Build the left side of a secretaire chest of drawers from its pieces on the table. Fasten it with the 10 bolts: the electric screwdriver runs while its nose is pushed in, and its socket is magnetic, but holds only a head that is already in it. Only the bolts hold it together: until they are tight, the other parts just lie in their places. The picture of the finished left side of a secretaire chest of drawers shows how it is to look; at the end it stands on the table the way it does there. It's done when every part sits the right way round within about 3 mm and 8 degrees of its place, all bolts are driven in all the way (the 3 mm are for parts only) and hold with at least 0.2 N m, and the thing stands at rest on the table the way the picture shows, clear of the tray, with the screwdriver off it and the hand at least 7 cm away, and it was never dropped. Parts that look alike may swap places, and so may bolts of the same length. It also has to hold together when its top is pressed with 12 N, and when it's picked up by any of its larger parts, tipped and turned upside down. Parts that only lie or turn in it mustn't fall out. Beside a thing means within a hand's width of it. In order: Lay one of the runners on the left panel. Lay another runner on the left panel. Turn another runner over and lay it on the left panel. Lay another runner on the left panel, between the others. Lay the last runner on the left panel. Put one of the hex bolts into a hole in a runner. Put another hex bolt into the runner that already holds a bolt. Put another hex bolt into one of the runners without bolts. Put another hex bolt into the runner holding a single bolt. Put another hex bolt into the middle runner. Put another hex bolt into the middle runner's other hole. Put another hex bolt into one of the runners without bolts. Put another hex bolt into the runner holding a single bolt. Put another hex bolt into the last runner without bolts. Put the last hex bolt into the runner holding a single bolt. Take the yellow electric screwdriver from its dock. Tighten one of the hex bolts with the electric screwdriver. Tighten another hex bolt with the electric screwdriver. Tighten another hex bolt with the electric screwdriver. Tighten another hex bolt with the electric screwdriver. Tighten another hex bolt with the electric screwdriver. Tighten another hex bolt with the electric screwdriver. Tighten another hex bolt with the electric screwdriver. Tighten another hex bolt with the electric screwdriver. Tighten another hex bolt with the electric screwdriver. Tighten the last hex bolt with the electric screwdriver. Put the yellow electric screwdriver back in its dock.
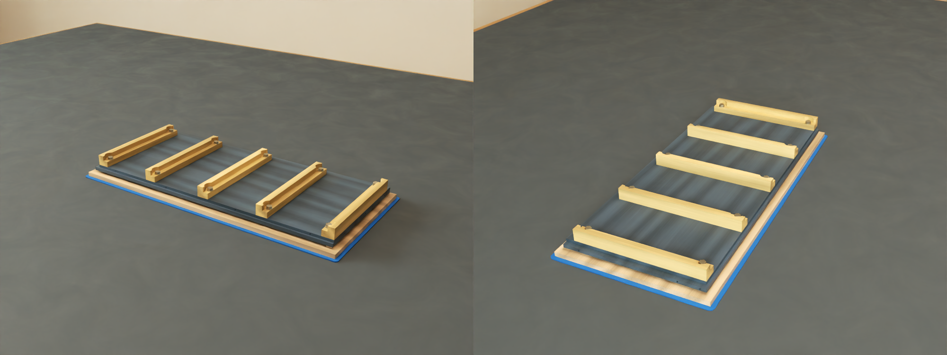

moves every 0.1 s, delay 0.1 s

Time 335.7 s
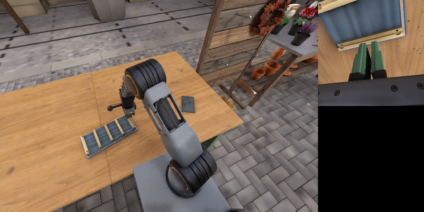C553 R448679363489599492453502588006e488566324

R450499480506502489500
R452499480506502490500
R451500480507502490500
R451501480507502489500
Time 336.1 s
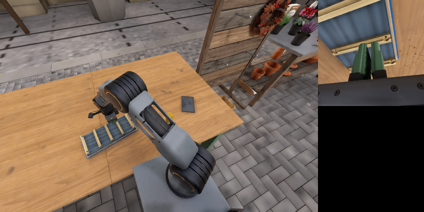C553 R427679355505600502455501590006e474573316

R452501480506501489500
R453501480506501490500
R457502482505501491500
R463504484505501492500
